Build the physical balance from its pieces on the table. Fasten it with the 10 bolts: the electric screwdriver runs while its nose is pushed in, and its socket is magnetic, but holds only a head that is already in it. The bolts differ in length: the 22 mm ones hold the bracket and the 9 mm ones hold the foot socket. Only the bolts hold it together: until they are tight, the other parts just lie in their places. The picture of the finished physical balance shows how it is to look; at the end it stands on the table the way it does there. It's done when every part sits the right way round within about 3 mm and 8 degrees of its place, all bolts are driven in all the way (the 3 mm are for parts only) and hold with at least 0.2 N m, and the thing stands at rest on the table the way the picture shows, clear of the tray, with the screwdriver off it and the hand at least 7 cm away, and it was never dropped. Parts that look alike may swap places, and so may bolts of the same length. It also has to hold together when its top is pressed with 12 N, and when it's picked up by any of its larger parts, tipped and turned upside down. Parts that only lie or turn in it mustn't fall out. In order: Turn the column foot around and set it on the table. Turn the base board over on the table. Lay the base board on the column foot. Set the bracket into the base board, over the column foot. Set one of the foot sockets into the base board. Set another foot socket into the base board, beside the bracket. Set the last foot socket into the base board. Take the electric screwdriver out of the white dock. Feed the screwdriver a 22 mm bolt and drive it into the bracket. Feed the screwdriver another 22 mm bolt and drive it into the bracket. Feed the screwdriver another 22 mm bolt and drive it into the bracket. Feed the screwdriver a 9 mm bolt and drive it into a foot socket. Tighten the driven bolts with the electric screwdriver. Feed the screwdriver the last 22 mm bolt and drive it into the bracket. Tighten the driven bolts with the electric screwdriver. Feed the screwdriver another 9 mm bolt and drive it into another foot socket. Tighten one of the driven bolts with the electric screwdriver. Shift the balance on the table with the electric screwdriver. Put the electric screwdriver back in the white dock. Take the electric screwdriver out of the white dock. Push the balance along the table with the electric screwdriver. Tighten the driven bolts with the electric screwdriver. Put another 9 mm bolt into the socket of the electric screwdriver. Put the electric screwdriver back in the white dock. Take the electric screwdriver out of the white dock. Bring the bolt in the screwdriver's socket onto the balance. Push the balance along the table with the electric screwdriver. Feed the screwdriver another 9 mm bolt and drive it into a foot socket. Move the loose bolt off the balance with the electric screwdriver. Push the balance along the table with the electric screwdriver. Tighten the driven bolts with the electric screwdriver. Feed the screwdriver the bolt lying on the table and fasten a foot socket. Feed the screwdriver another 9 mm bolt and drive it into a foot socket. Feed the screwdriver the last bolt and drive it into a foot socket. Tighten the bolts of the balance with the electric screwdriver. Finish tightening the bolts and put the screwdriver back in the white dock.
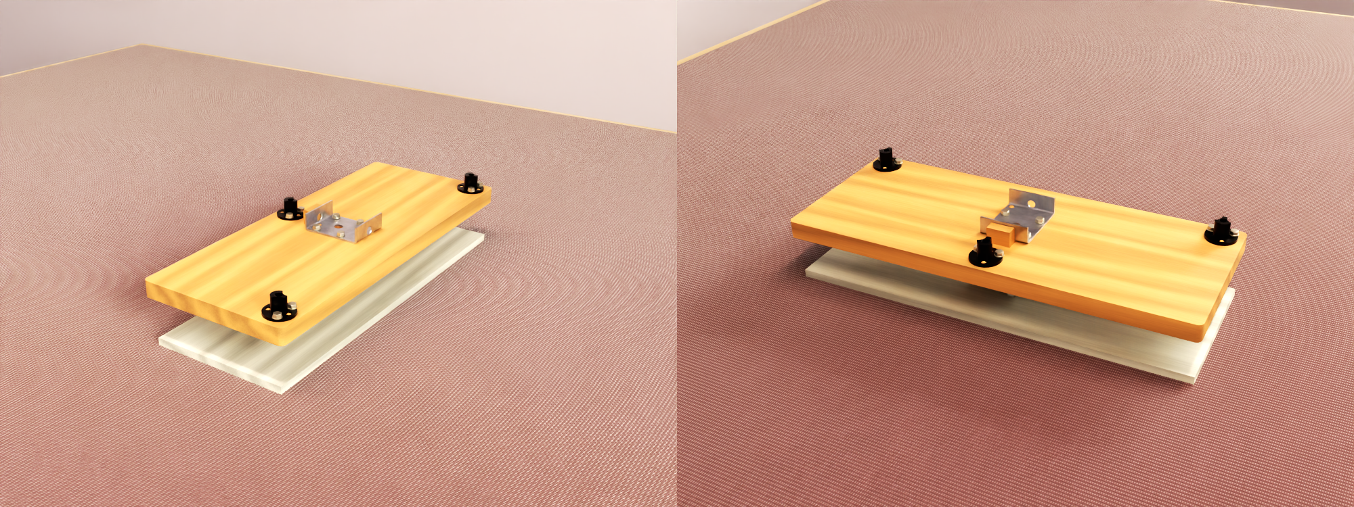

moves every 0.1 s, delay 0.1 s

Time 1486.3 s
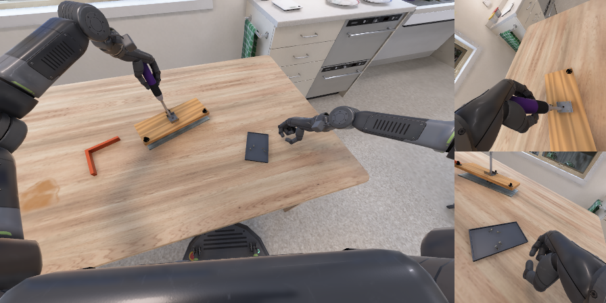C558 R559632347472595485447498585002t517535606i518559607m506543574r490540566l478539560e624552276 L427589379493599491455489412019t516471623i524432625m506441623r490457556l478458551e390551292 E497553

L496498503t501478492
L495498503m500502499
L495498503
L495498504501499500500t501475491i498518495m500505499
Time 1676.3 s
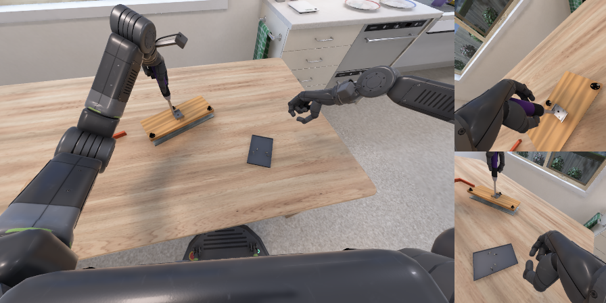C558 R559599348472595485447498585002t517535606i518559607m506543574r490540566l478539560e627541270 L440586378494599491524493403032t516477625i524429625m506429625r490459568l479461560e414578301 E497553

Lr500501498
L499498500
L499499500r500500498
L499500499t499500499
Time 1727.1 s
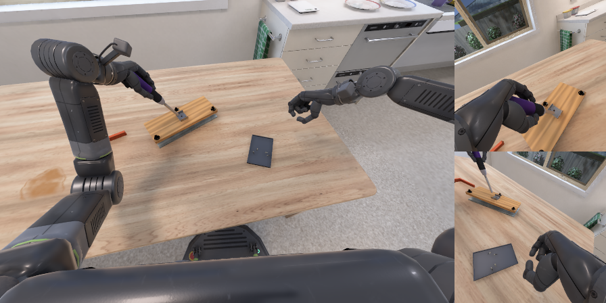C558 R562603348472595485446498584002t517535606i518559607m506543574r490540566l478539560e631545272 L437586361529594516519510402023t515472624i523434625m506434624r490458556l478458551e416606284 E497553

hold
hold
hold
hold
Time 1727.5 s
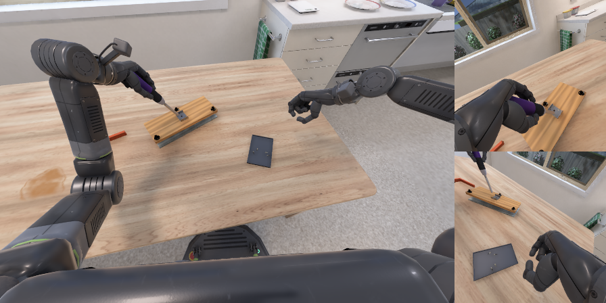C558 R562603348472595485446498584002t517535606i518559607m506543574r490540566l478539560e631545272 L437586361529594516519510402023t515472624i523434625m506434624r490458556l478458551e416606284 E497553

hold
hold
hold
hold
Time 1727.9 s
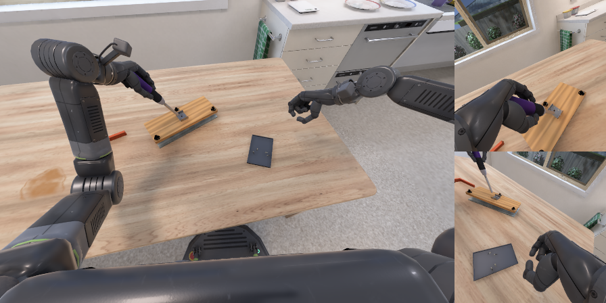C558 R562603348472595485446498584002t517535606i518559607m506543574r490540566l478539560e631545272 L437586361529594516519510402023t515472624i523434625m506434624r490458556l478458551e416606284 E497553

hold
hold
hold
hold
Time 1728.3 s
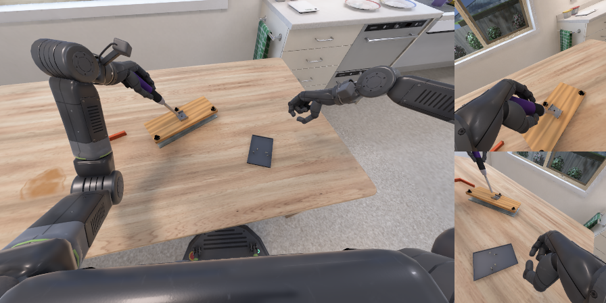C558 R562603348472595485446498584002t517535606i518559607m506543574r490540566l478539560e631545272 L437586361529594516519510402023t515472624i523434625m506434624r490458556l478458551e416606284 E497553

hold
hold
hold
hold
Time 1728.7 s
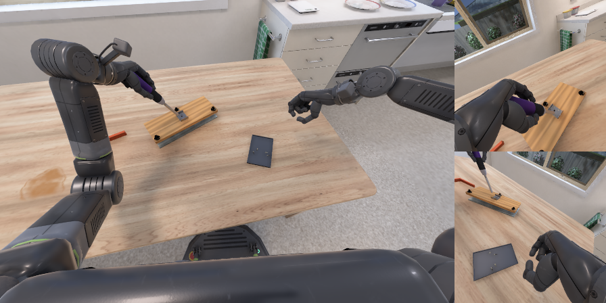C558 R562603348472595485446498584002t517535606i518559607m506543574r490540566l478539560e631545272 L437586361529594516519510402023t515472624i523434625m506434624r490458556l478458551e416606284 E497553

hold
hold
hold
hold
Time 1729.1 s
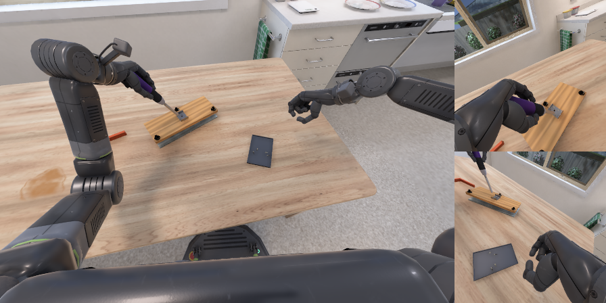C558 R562603348472595485446498584002t517535606i518559607m506543574r490540566l478539560e631545272 L437586361529594516519510402023t515472624i523434625m506434624r490458556l478458551e416606284 E497553

hold
hold
hold
hold
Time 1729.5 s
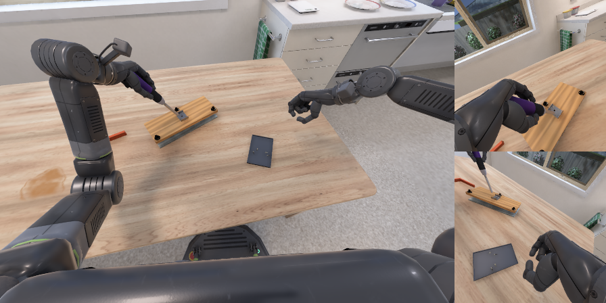C558 R562603348472595485446498584002t517535606i518559607m506543574r490540566l478539560e631545272 L437586361529594516519510402023t515472624i523434625m506434624r490458556l478458551e416606284 E497553

hold
hold
hold
hold
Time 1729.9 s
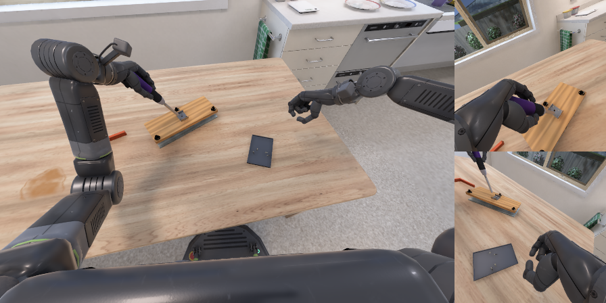C558 R562603348472595485446498584002t517535606i518559607m506543574r490540566l478539560e631545272 L437586361529594516519510402023t515472624i523434625m506434624r490458556l478458551e416606284 E497553

hold
hold
hold
hold
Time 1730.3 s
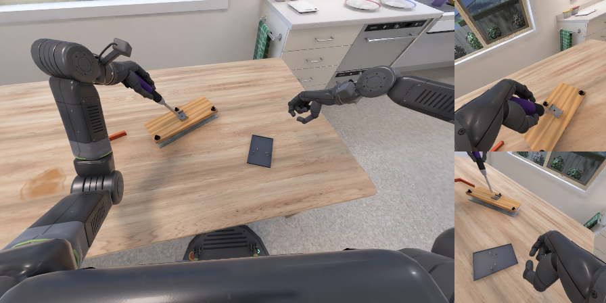C558 R562603348472595485446498584002t517535606i518559607m506543574r490540566l478539560e631545272 L437586361529594516519510402023t515472624i523434625m506434624r490458556l478458551e416606284 E497553

hold
hold
hold
hold
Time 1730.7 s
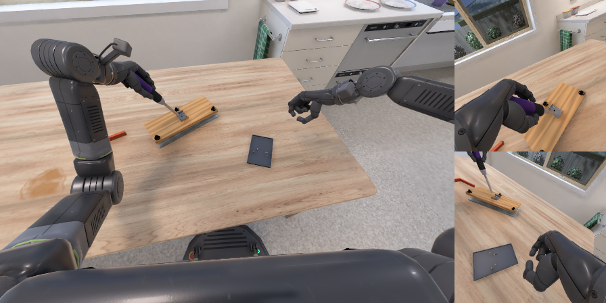C558 R562603348472595485446498584002t517535606i518559607m506543574r490540566l478539560e631545272 L437586361529594516519510402023t515472624i523434625m506434624r490458556l478458551e416606284 E497553

hold
hold
hold
hold
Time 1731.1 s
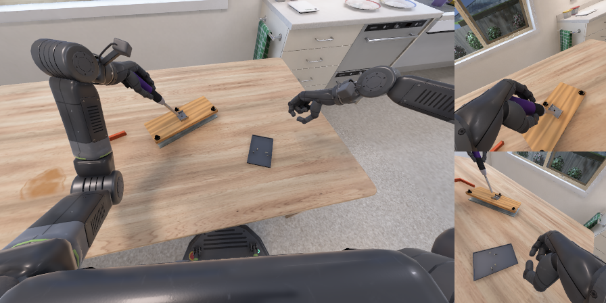C558 R562603348472595485446498584002t517535606i518559607m506543574r490540566l478539560e631545272 L437586361529594516519510402023t515472624i523434625m506434624r490458556l478458551e416606284 E497553

hold
Li498509497
hold
hold
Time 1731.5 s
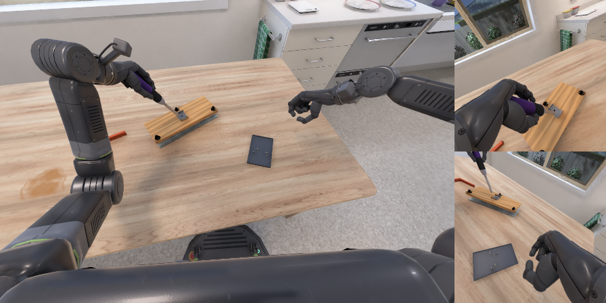C558 R562603348472595485446498584002t517535606i518559607m506543574r490540566l478539560e631545272 L437586361529594516519510402023t515472624i523434624m506434624r490458556l478458551e416606284 E497553

hold
hold
hold
hold
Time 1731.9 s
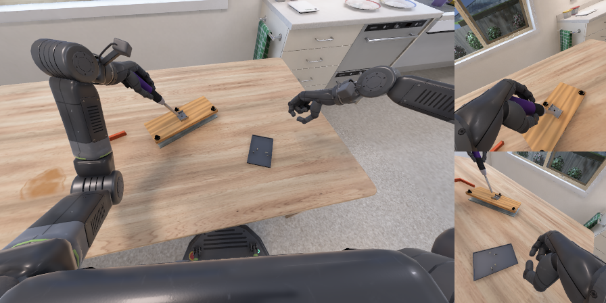C558 R562603348472595485446498584002t517535606i518559607m506543574r490540566l478539560e631545272 L437586361529594516519510402023t515472624i523434624m506434624r490458556l478458551e416606284 E497553

hold
Lt501478493
hold
hold
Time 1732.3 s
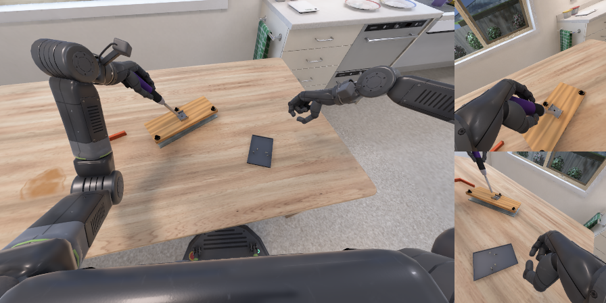C558 R562603348472595485446498584002t517535606i518559607m506543574r490540566l478539560e631545272 L437586361529594516519510402023t515472624i523434624m506434624r490458556l478458551e416606284 E497553

hold
hold
hold
hold
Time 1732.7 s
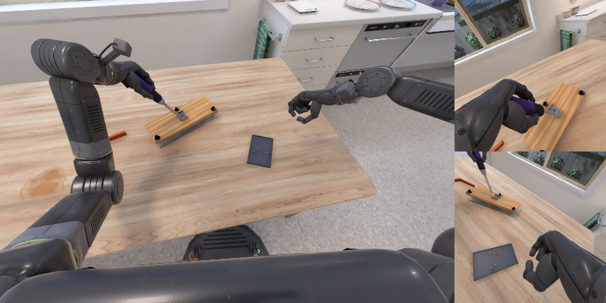C558 R562603348472595485446498584002t517535606i518559607m506543574r490540566l478539560e631545272 L437586361529594516519510402023t515472624i523434624m506434624r490458556l478458551e416606284 E497553

hold
hold
hold
hold
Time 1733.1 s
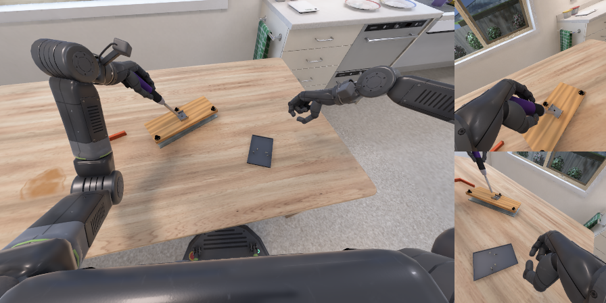C558 R562603348472595485446498584002t517535606i518559607m506543574r490540566l478539560e631545272 L437586361529594516519510402023t515472624i523434624m506434624r490458556l478458551e416606284 E497553

hold
L499496499
L499493498500500501500
L500489493499500502500
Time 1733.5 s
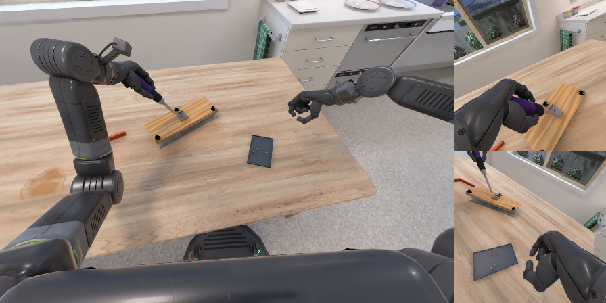C558 R562603348472595485446498584002t517535606i518559607m506543574r490540566l478539560e631545272 L437585361529594516519511402023t515472624i523434624m506434624r490458556l478458551e416605284 E497553

L502486487497499504500
L503484479496499506500e487485506
L504482472494498508500e477478504
L505483466492498510500e467469503
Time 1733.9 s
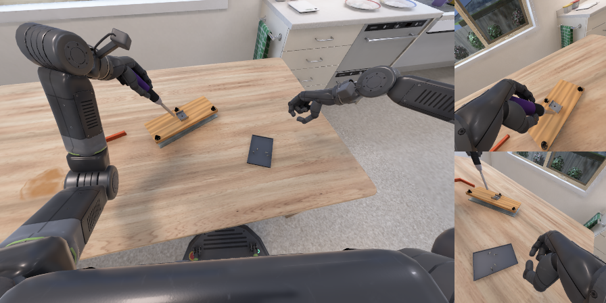C558 R562604348472595485446498584002t517535606i518559607m506543574r490540566l478539560e631545271 L438580355522597512519508402023t515472624i523434624m506434624r490458556l478458551e414602286 E497553

L507483464492498511500r500499499e453453499
L507487463491498511500e444439494
L505489462491498511500e449430492
L504491464491497510500e463435493
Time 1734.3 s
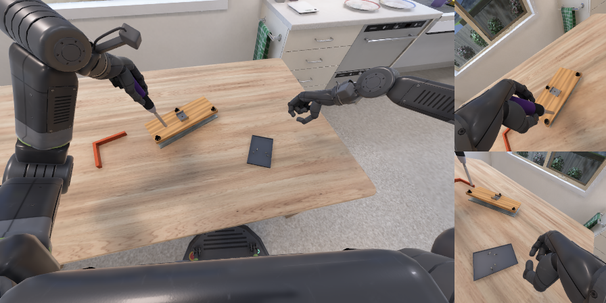C558 R560598346472595485447498585002t517535606i518559607m506543574r490540566l478539560e628540268 L438570340507600502521500402023t515472624i523434624m506434624r490457556l478458551e393579285 E497553

L504492469492498508500e477444495
L503494477494498506500i499509498e487459496
L501496485496499504500e493474497
L500497492
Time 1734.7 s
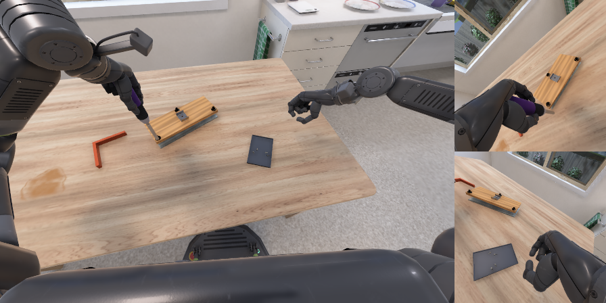C558 R560598346472595485447498585002t517535606i518559607m506543574r490540566l478539560e628539268 L439567328495600493525494403023t515472624i523434625m506434624r490457556l478458551e382555282 E497553

hold
hold
hold
hold
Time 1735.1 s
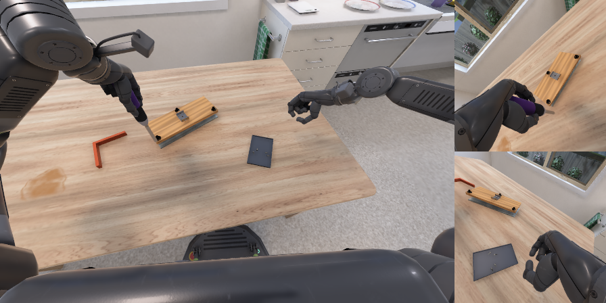C558 R560598346472595485447498585002t517535606i518559607m506543574r490540566l478539560e628540268 L439567327495600492525493403023t515472624i523434625m506434624r490457556l478458551e382554282 E497553

hold
B499498504
B496492517
B492484534
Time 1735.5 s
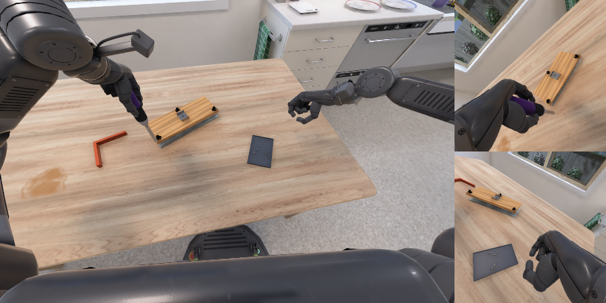C558 R559598346472595485446498584002t517535606i518559607m506543574r490540566l478539560e628540268 L438567327495600492525493403023t515472624i523434625m506434624r490457556l478458551e382554282 E497553

B490479544
B491480540
B494487526
hold
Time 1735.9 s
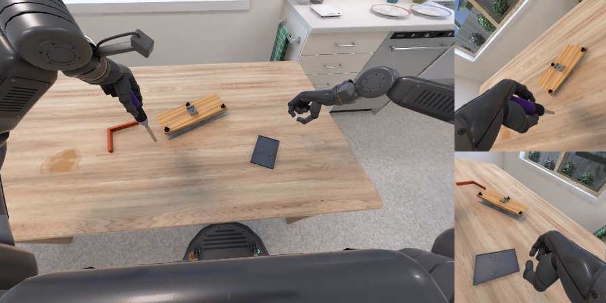C557 R558596349472595485446497584002t517535606i518559607m506543574r490540566l478539560e626538272 L437565330495600492525494403023t515472624i523434625m506434624r490457556l478458551e380552286 E497553

hold
hold
hold
hold
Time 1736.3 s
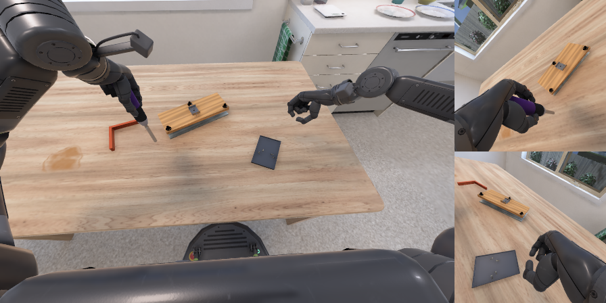C557 R558596349473595485447498585002t517535606i518559607m506543574r490540566l478539560e627538271 L437566331495600491524493403023t515472624i523434625m506434624r490457556l478458551e380552285 E497553

hold
hold
hold
hold
